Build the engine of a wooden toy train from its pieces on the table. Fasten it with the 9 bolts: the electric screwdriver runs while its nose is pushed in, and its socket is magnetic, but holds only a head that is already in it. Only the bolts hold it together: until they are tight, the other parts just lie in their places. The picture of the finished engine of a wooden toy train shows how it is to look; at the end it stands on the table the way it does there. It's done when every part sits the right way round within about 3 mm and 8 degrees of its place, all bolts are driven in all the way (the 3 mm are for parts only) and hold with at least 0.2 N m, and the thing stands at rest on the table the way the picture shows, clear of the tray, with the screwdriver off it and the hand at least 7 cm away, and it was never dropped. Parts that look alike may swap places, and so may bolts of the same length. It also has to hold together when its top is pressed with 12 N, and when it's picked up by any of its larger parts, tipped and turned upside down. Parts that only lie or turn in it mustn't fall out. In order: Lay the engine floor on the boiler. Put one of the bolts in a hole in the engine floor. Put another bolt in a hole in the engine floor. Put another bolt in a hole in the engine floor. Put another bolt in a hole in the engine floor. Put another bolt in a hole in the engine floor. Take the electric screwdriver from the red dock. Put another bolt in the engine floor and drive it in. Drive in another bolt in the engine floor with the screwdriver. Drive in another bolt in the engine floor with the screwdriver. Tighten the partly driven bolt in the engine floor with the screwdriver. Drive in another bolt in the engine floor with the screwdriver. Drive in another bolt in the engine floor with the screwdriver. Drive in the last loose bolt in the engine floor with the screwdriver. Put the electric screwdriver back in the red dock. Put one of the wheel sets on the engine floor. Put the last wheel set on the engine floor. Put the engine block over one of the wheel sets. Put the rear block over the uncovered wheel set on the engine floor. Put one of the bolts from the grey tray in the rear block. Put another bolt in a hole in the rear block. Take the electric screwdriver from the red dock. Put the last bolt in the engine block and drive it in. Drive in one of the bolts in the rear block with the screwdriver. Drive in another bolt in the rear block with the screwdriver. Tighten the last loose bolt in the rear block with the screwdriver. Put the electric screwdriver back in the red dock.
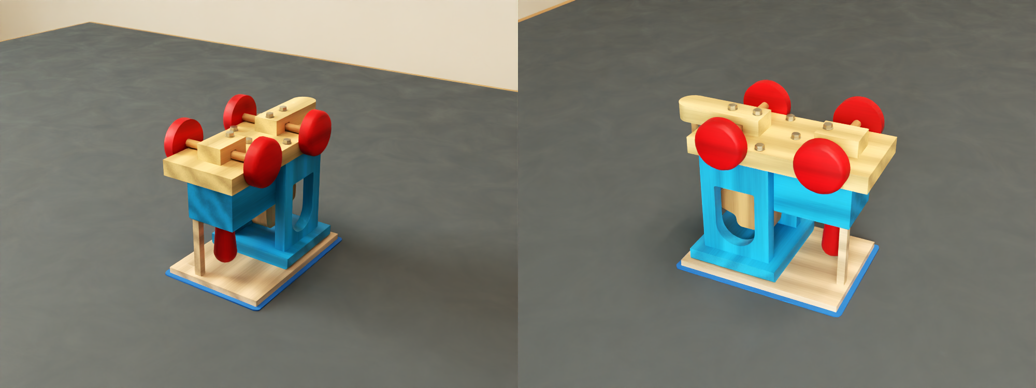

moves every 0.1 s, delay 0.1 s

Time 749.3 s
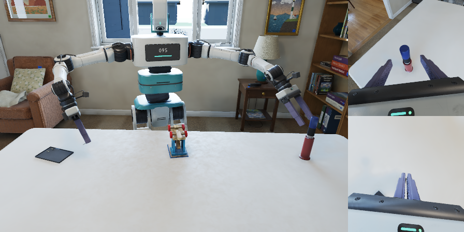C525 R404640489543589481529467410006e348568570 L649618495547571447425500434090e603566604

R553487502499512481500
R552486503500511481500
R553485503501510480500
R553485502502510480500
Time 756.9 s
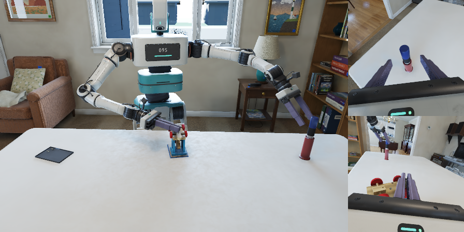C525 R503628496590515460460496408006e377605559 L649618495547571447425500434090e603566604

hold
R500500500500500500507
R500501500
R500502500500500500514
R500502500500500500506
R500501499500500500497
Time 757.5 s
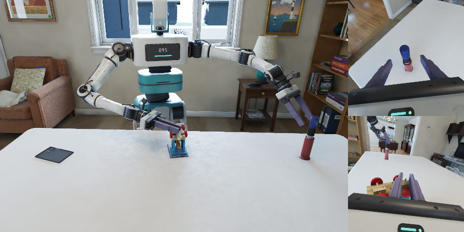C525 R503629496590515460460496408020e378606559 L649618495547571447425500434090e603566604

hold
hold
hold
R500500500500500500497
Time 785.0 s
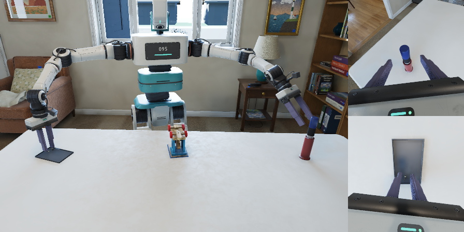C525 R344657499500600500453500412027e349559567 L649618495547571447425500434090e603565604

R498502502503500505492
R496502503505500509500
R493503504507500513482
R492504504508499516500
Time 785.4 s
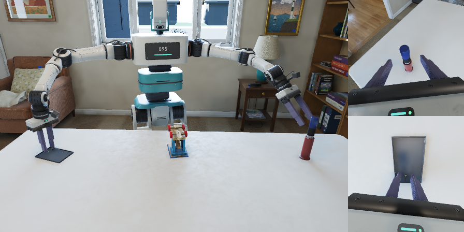C525 R342658500490599506453500412012e351559563 L649618495547571447425500434090e603565604

R491503505509499516497
R493503504507500513500
R496504503504500509500
R498505502503500505500
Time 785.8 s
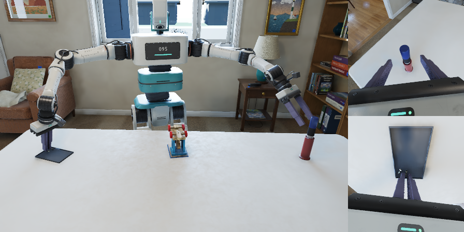C525 R339659501470594516453500412009e357560556 L649618495547571448425501434090e603565604

R499505501
R500504500
R500503500
hold
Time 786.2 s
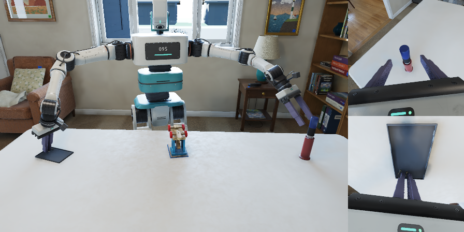C525 R338661502467593518453500412009e358561555 L649618495547571447425500434090e603565604

hold
hold
hold
R500501500500500500492
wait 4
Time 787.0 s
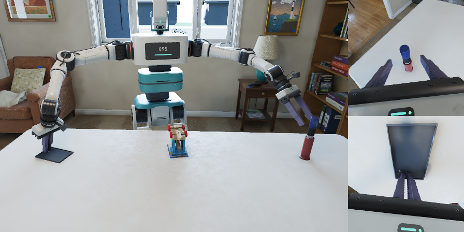C525 R339661502467593518453500412002e358561555 L649618495547571447425500434090e603565604

hold
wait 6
R500499500
R501496500
R500492499
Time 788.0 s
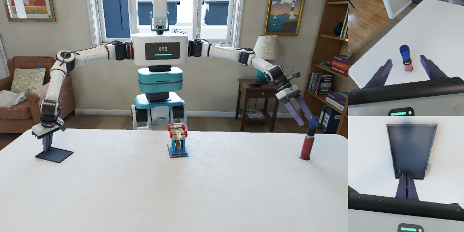C525 R339661502467593518453500412002e358561555 L649618495547571447425501434090e603565604

R499491497
R500495494
R501500492
R500505495
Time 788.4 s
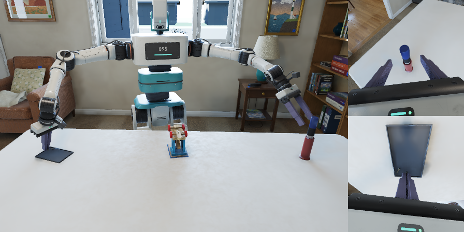C525 R339658500467593518453501412002e359561554 L649618495547571447425500434090e603565604

R499508499
R499507500
R500505500
hold
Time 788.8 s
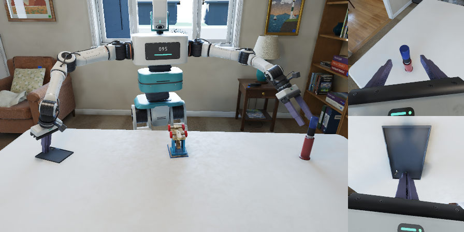C525 R338661499467593518453500412002e360562553 L649618495547571447425500434090e603565604

R500501500
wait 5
R500501500500500500515
R500501500500500500506
R500501500500500500507
hold
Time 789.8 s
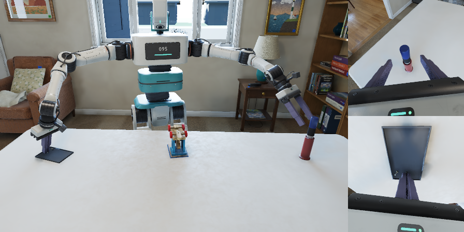C525 R339661499467593518453500412017e360562553 L649618495547571447425500434090e603565604

hold
hold
R500501501500500500504
hold
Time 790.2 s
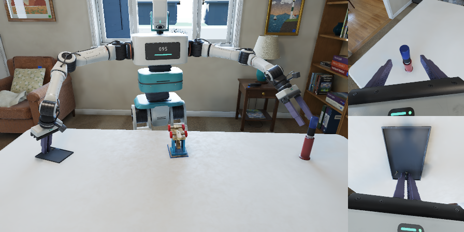C525 R339661499467593518453500412008e360562553 L649618495547571447425500434090e603565604

R500500499499500498500
R502500498497500495500
R505501497494500489500
R509501495491500483500
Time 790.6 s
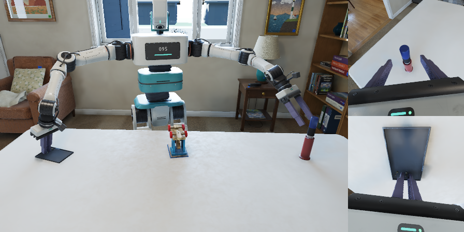C525 R339661499472595515453500412012e357562556 L649618495547571447425500434090e603565604

R510502495490500481500
R509502495491500484500
R507502496493500488500
R503502497
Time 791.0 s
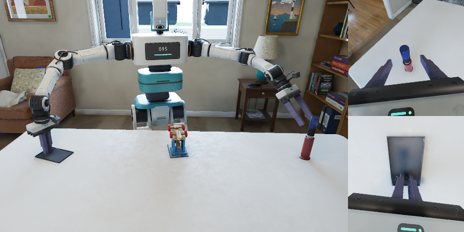C525 R343662497497600502453500412012e352562563 L649618495547571447425500434090e603565604

R500502499
hold
L500500499
hold
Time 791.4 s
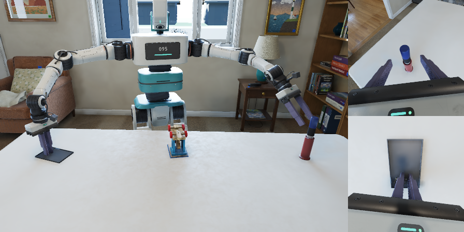C525 R344662496500600500453500412012e351562563 L649618495547571447425500434090e603565604

hold
R500502500500500500488
hold
hold
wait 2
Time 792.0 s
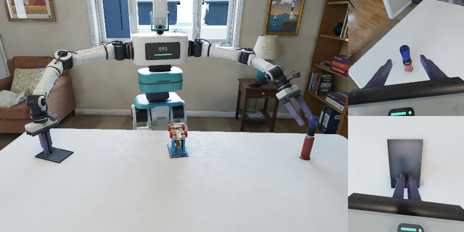C525 R344662496500600500453500412006e351562563 L649618495547571447425500434090e603565604

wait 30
R501501501
R501499501
R502494501
R502485500500499500500
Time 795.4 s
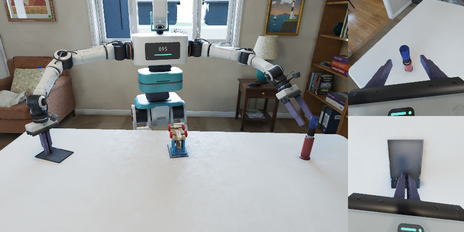C525 R344661496500600500453500412006e351561564 L649618495547571447425501434090e603565604

R506477500500498499500
R516475500498496498500
R527477499497493497500
R537482499496489495500
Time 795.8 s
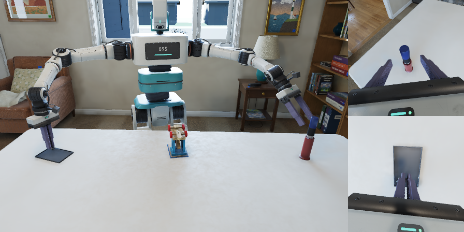C525 R351651496503600497459498409006e348558569 L649618495547571447425500434090e603565604

R545487499495486495500
R548490501494485496500
R548490501494485497500
R547490501495485497500
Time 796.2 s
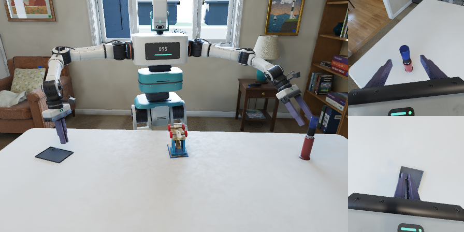C525 R371646497509599489480491402006e346557573 L649618495547571447425500434090e603565604

R548490500495485498500
R549491500494485497500e502496496
R550491499493486496500
R549491500492487495500
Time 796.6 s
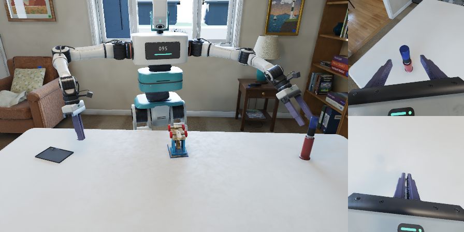C525 R393641497516597483502483402006e347556571 L649618495547571447425500434090e603564604

R549490500492489494500
R550489499493490493500
R550489499493492492500
R547490500493496489500
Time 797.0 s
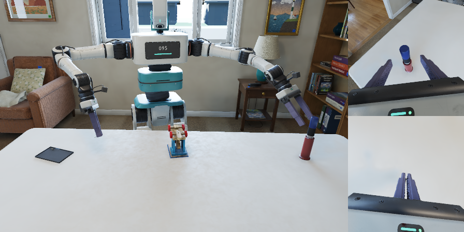C525 R415637497529593475514471405006e348557569 L649618495547571447425500434090e603564604

R544489500493500484500
R541488499494506478500
R539488499495511473500
R538488499497512470500
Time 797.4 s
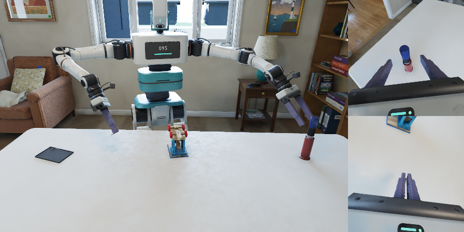C525 R433632496552577464496460408006e347558571 L649618495547571447425500434090e603564604

R537488498499511469500
R537488497500509471500e503505494
R539488498501507475500
R542487498501506479500
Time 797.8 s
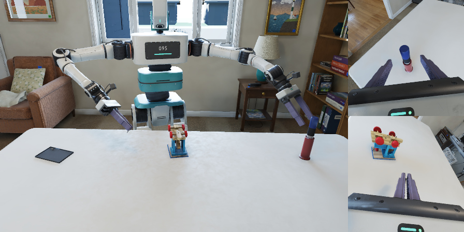C525 R450626496575550456468468411006e348561569 L649618495547571447425500434090e603564604

R546488500501504482500
R548487500502503482500
R548488500503503482500e517537487
R544489501504503482500
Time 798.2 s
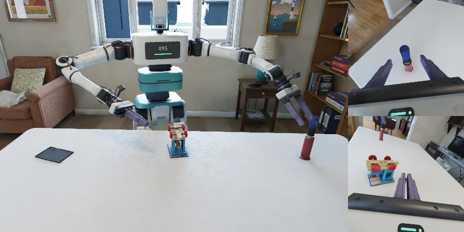C525 R471621496583530453456482412006e354574562 L649618495547571447425501434090e603564604

R539490501505503483500
R530496501505503486500
R522503501503502491500
R512507501501501496500
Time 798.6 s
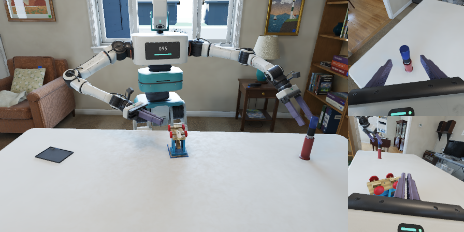C525 R485619496586516451451498413006e362589561 L649618495547571447425500434090e603564604

R503508501
hold
hold
R500501500
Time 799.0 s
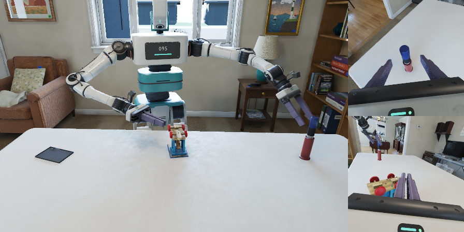C525 R486621496586515450450498413006e363592562 L649618495547571447425500434090e603564604

hold
hold
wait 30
R504500501
R510500503
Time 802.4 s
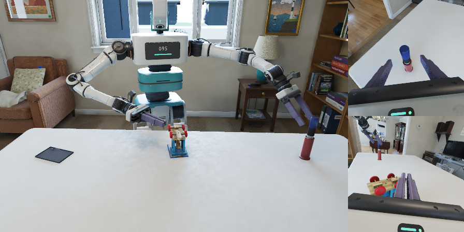C525 R486622496586515451450498413006e363591562 L649618495547571447425500434090e603564604

R516501505
R519503506499500500500
R521504506
R522504506
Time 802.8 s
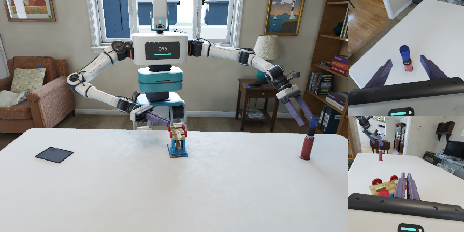C525 R493622499586514450450498413006e369591556 L649618495547571447425501434090e603564604

R520505505500499501500
R518506504499499501500
R513505502
R506506502
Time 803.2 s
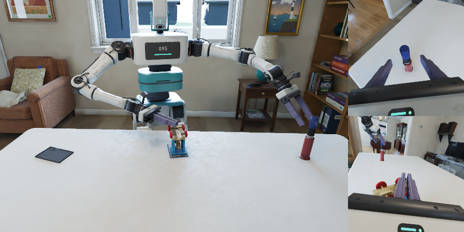C525 R502624501586514451451497413006e375593552 L649618495547571447425501434090e603564604

R501506501
R500504500
R500502500
R500502500
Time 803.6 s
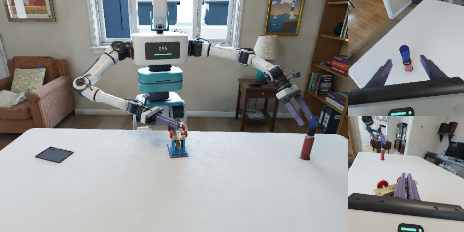C525 R502627501586514451451496413006e375595553 L649618495547571447425500434090e603564604

R500502500
R500502500
R500502500
R500502500
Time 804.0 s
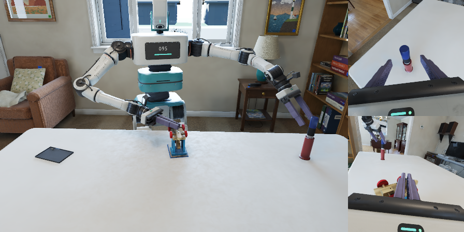C525 R502627501586514451451497413006e375596554 L649618495547571447425500434090e603564604

R499502500
R499502499
hold
R500501500
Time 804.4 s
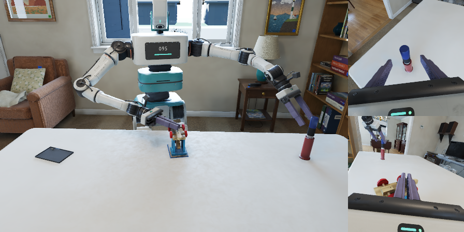C525 R502628501586514451451496413006e375596554 L649618495547571447425500434090e603564604

hold
hold
hold
R500501500500500500507
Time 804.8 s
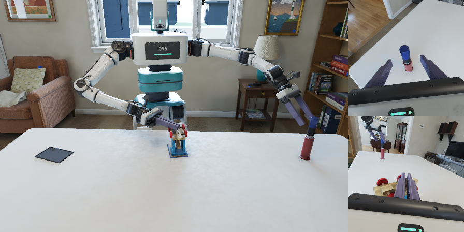C525 R502628501586514451451497413006e375596554 L649618495547571447425500434090e603564604

R500504500
R500504500500500500515
R501502500500500500506
R501500500500500500497
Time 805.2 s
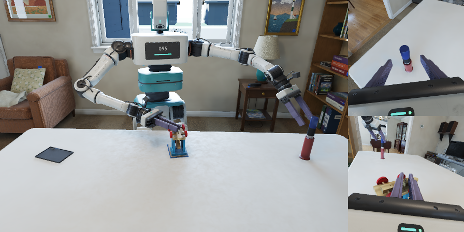C525 R502630501586515451451497413022e376597555 L649618495547571447425500434090e603564604

R500500500
hold
hold
hold
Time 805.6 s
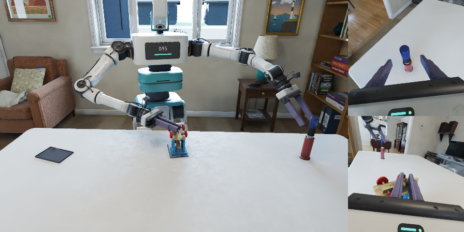C525 R502630501586515451451497413019e376597555 L649618495547571447425500434090e603564604

R500500500500500500497
hold
hold
hold
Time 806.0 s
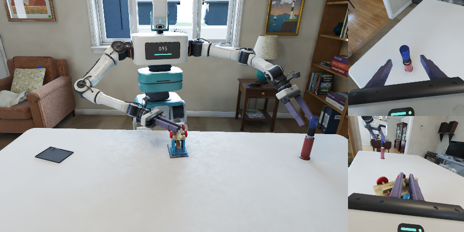C525 R502630501586515451451497413019e376597555 L649618495547571447425500434090e603564604

hold
R500500500500500500497
hold
hold
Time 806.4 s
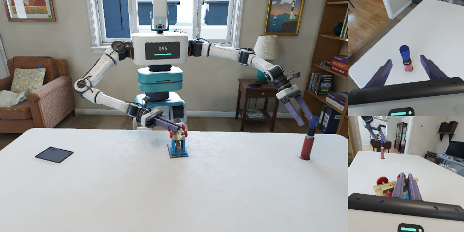C525 R502630501586515451451497413013e376597555 L649618495547571447425500434090e603564604

hold
hold
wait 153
R500499500 L500501500500500500490
R500497500 L502503498
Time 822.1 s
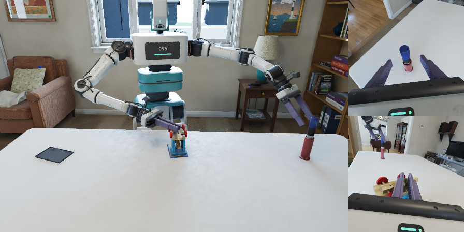C525 R502630501586515451451497413013e376597555 L649618495547571447425500434090e603564604

R500494500 L504507495500500500470
R497488502 L507512491
R492482505 L510515488500500500474
R484479506500500501500 L511516486
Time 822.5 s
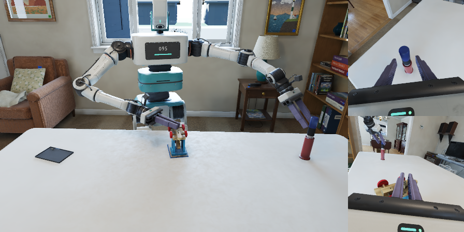C525 R501624502586515451451497413013e373593553 L652623491547571448425500434048e600566598

R476481507500499503500 L511516487499500500496
R465490505499497505500 L510514489
R458500503498496508500 L508511492
R454507502498496510500 L505507494
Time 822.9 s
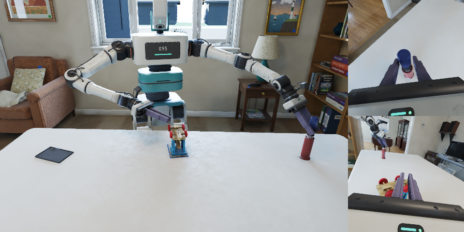C525 R486620504586521453454491412013e361582558 L656629486547571447425500434044e593570589

R452509500499495512500 L503504497
R451512499499495514500 L501502499
R451513499499495516505
R450513499499495517500
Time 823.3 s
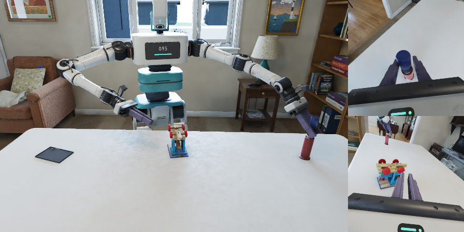C525 R465625504583538459463481409013e350570568 L657630485547571447425500434044e591570587

R450512498500496518503
R449513499501497519500
R448512499502497519505
R447513499503498520500
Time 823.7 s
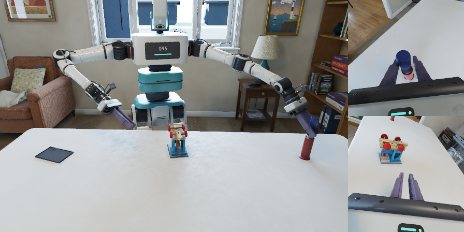C525 R442630503571560464475473407016e344561576 L657630485547571447425500434044e591570587

R447512498504499520504
R446513498505500520500
R447512499505501519500
R447510499506503519500
